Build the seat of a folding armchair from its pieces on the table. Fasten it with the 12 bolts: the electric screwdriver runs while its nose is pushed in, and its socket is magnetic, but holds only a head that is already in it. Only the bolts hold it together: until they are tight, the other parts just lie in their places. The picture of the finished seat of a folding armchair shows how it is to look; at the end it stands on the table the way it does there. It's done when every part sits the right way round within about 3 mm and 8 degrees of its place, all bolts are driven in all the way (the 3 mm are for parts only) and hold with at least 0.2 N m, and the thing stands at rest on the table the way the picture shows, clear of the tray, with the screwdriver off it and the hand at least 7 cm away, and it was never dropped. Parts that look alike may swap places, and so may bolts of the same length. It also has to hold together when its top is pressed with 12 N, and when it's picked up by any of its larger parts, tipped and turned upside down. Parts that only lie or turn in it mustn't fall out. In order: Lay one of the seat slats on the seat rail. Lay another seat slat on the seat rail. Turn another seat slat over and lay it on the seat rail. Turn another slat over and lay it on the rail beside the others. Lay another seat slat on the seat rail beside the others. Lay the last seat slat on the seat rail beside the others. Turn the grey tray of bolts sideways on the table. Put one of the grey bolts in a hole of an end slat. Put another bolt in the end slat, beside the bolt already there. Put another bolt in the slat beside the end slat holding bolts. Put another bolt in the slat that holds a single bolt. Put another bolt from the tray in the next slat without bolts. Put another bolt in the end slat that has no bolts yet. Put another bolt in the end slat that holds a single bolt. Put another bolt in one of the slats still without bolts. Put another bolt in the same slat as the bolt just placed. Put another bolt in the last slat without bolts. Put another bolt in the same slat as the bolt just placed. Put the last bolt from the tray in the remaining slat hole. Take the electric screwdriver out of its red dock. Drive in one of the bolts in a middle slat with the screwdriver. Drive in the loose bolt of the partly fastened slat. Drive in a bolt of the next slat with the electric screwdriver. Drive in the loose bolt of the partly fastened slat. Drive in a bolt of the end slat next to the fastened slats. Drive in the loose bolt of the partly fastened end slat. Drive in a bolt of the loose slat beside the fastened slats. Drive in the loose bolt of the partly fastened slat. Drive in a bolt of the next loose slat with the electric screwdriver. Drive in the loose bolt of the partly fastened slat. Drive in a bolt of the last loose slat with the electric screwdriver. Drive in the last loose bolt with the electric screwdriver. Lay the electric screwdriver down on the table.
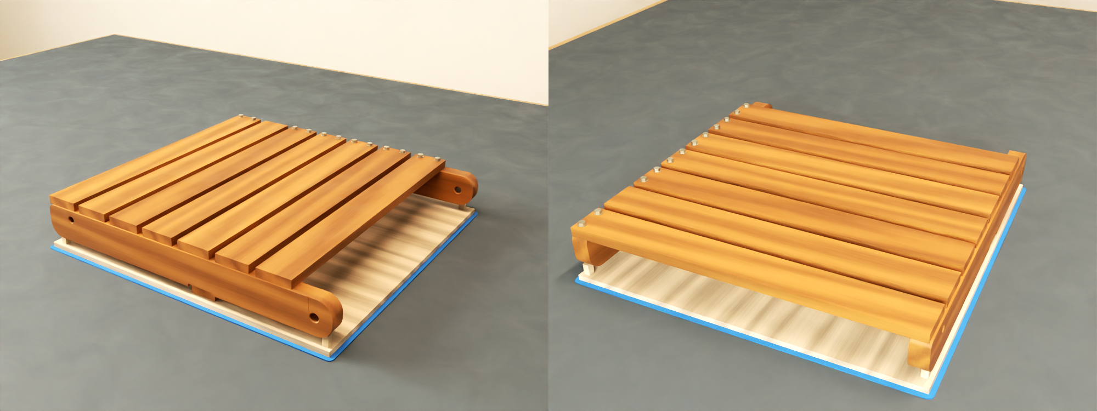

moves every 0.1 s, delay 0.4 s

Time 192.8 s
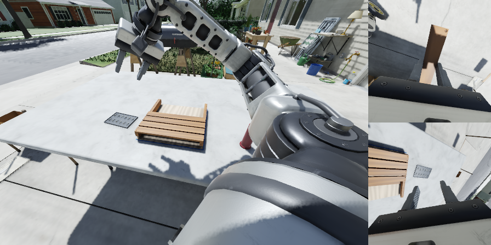C540 R458536350441579518422449464052e551531345 L327584227500600500400500508032e388533189 E452540

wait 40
R498499498497501501500 L507498506503501498500
R495499495492502503500 L516496515507503495500
R492498492488502505500 L525493523510505493500
R490496490485503506500 L531491529513507491500
